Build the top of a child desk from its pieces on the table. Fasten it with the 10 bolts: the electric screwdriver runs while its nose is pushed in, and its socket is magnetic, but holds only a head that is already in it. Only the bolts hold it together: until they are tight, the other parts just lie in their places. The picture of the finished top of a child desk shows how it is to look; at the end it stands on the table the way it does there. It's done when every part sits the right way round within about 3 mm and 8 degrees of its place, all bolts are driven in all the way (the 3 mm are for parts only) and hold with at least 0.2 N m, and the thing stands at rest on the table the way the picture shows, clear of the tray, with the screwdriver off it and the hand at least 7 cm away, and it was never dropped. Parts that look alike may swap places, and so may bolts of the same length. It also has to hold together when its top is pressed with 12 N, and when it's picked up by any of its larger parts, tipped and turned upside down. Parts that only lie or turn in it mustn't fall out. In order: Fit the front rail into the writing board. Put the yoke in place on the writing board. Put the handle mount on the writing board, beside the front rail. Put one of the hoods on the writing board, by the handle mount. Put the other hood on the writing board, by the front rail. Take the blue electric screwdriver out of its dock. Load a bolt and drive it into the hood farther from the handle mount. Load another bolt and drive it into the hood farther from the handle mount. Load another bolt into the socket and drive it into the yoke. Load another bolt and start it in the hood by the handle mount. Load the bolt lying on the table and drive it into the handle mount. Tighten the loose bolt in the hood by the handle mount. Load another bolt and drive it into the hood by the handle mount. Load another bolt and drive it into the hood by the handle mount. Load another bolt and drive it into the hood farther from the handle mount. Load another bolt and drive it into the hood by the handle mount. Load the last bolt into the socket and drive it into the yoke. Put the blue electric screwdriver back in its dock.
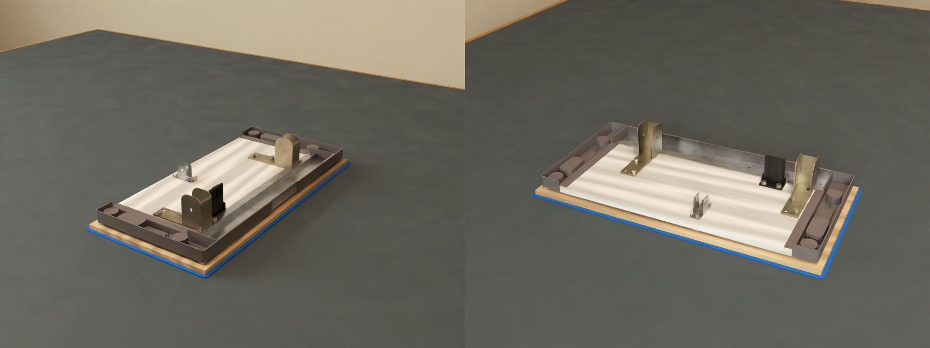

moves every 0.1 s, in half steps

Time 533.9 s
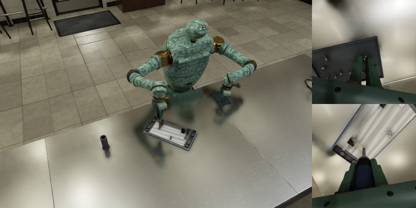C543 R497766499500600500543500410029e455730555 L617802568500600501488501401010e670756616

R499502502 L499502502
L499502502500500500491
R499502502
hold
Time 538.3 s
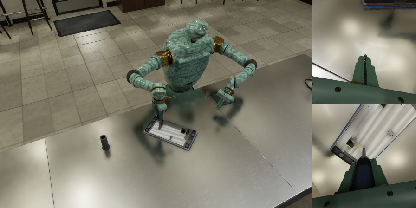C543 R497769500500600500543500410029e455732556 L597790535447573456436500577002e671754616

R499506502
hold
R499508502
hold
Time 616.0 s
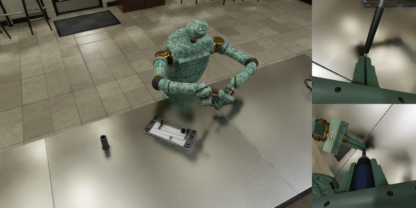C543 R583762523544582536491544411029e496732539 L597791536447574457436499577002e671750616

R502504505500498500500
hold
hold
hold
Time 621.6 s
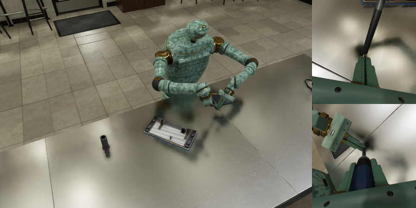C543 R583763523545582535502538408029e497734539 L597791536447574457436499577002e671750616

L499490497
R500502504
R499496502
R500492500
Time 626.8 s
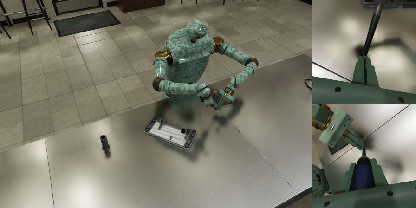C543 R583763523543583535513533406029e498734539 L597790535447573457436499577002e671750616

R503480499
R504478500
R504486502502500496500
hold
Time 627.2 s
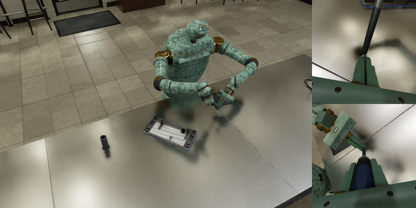C543 R584760522544582536513534407029e499733539 L597790535447573456436499577002e671750616

hold
hold
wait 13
R497500503
R493506506
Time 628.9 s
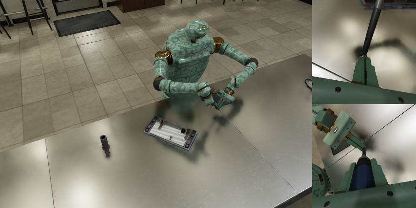C543 R583761523544582536514533407029e498733539 L597791535447573457436499577002e671750616

R492510507
R497510507
R501506507498494499500
R503504508494484495500
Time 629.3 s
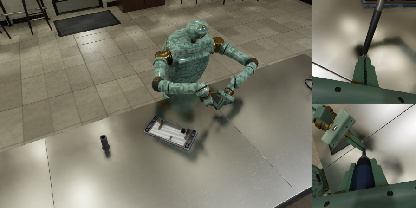C543 R583762523545582535516531406029e496735539 L597791536447573457436499577002e671750616

R501504507482462486500
R501504507468434474500
R501504507458418466500
R503504508455412464500e513526499
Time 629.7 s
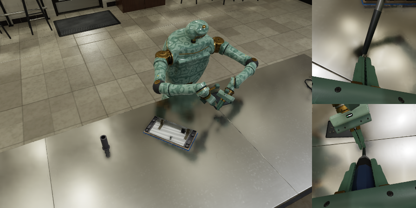C543 R583763523545582535562499422029e498739539 L597791536447573457436499577002e671750616

R501504507459420469500
R502504505469438475500
R502504505493478492500
R501504507523534517500
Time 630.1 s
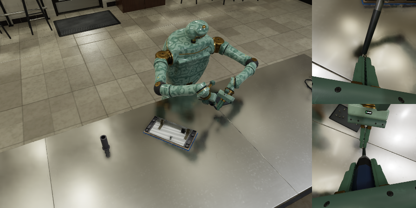C543 R583763523545582535582478447029e499743539 L597791536447574457436499577002e671751616

R501502507542570532500
R501502507548582539500
R502502505547580537500
R502502505542570532500
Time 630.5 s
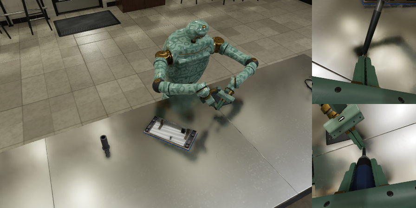C543 R583763523544583535533521408029e497737539 L597791536447574457436499577002e671750616

R503502508529544519500
R503502508509510504500
R503500508500492496500
R503500508500492496500
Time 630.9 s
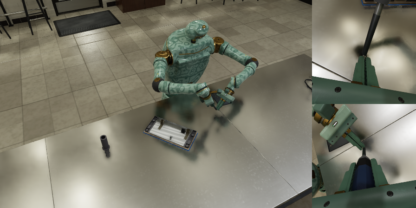C543 R583764523544583534523527406029e497736539 L597791536447573457436499577002e672750616

hold
hold
R504500506503498499500
hold
hold
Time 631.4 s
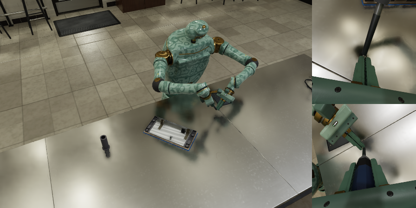C543 R583764523544583534523526406029e497736539 L597791536447573457436499577002e672750616

hold
hold
R502498505
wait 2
R500494504
R499488502
R502482501
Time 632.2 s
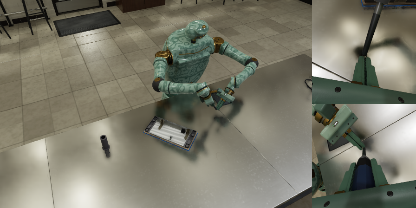C543 R583763523544583535523527407029e497735539 L597790535447573456436499577002e672750616

R502478501
R502484501
hold
hold
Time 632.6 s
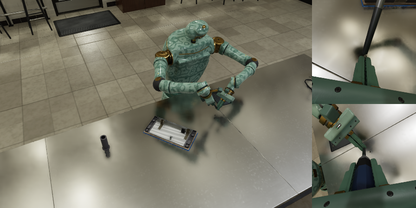C543 R583760523544582536524528407029e498734539 L597790535447573456436499577002e671751616

R499496502
hold
hold
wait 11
R498500504
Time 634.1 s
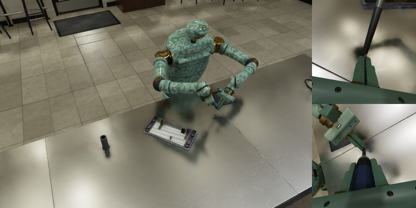C543 R583760523544582536524527407029e498734539 L597790535447573456436499577002e671751616

R494506504
R493510506
R498508505
R502504505497494497500
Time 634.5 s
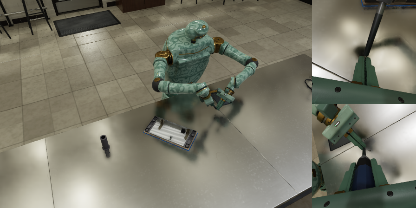C543 R582763524544582536525527407029e497735539 L597790535447573457436499577002e671751616

R503502503492486494500
R501500503481466485500
R499498502467438472500
R499498502457420465500
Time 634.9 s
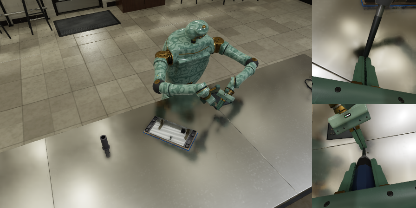C543 R583763524544582536558504419029e497739539 L597790535447573457436499577002e671751616

R501498503453414463500
R501498503458424466500
R501500503468442474500
R501500503491482491500
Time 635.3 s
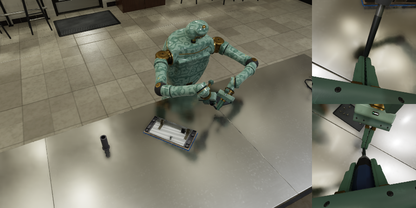C543 R583763524544583535587471459029e500744539 L597791535447573457436499577002e671750616

R501500503519538515500 L499496502
R501498503541574531500
R499498502545584536500
R501500503543582535500
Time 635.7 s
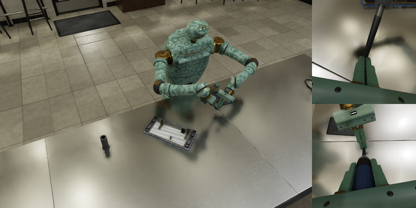C543 R583763524544582536555507417029e498740539 L597791535447573457436499577002e672751616

R501500503539572531500
R499498502524544520500e493478501
R499498502505508504500
R501498503495490496500
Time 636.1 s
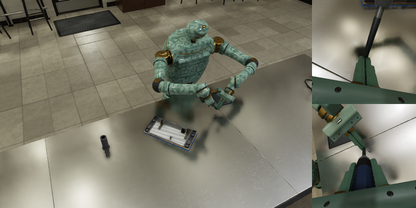C543 R583764524544582536532523408029e497736539 L597790535447573457436499577001e671750616

hold
R501498503498498499500
hold
hold
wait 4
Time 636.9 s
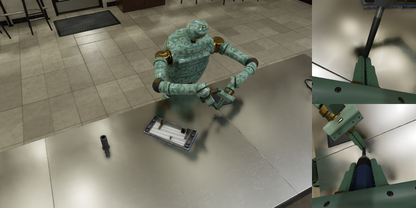C543 R583764524544582536534521409029e497737539 L597790535447573457436499577002e671750616

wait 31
L499498502499500502515
L497498501499500502513
hold
hold
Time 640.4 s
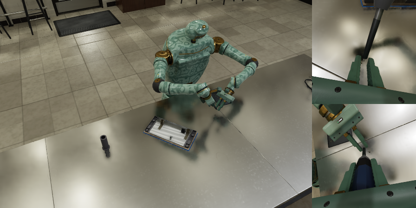C543 R583764524544582536534521409029e497737539 L597790535446572456436499577015e671751616

hold
R497494501 L503498503
R494490499 L505494504
R487486494 L507490510499502497500
R479482488497500501500 L509486513498506495500
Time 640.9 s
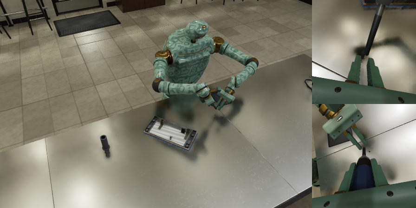C543 R582763523544582536534521409029e496736539 L598789536447573457436500577015e672750617

R464480477495500506500 L513486519498518490500
R448482465493500510500 L514490526498530486503
R433484454490500513500 L517498532496544479500
R421488447486500516500 L516504533495556472494
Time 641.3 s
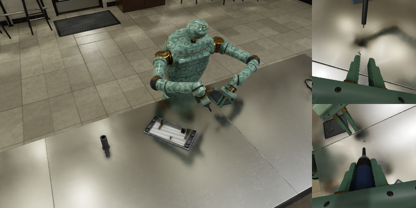C543 R573760517540586532533519408029e493732539 L600788541446576464450506587018e674746618

R417490445486500516500 L517506536493564466500
R415492444486500518500 L519506537493566466500
R415492444486500518500 L519506537493566466500
R413492445486500518500 L519506537493566466500
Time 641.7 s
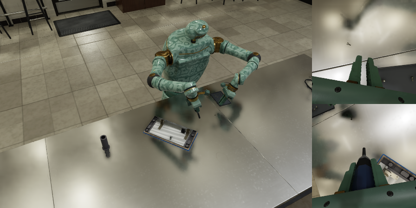C543 R553758503527594522531513406029e489728540 L605789549456588486505518598012e672738615

R413492445486500518500 L519506535494566464500
R414490444485500519500 L520504533494566464500
R414490442485500519500 L522506534494566464503
R416488443486500518500 L523506532493566466500
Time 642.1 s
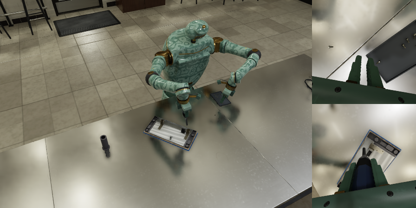C543 R534756491514598512530507405029e487724541 L609791556476597499556515582015e669729612

R417492445486500518500 L522506530494562469496
R422498449486500518500 L519504526495554472500
R436506458487500514500 L515502520497542477500
R452514470491500509500 L509500513498526486500
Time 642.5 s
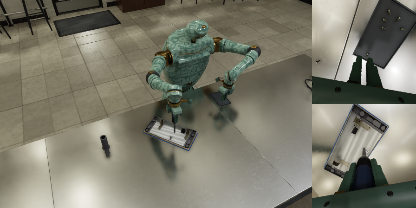C543 R518757480503600502529502404029e487724541 L614792562496600501585503552011e666722611

R470518484495500506500 L506498507499514493500
R489516495
R497510501 L499498502
hold
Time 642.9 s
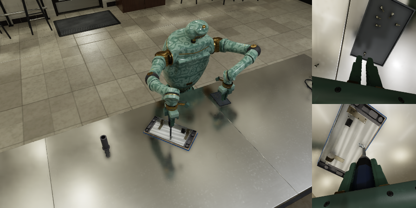C543 R514760477500600500529500404029e486726541 L614792562500600500589500546011e666720611

hold
hold
hold
hold
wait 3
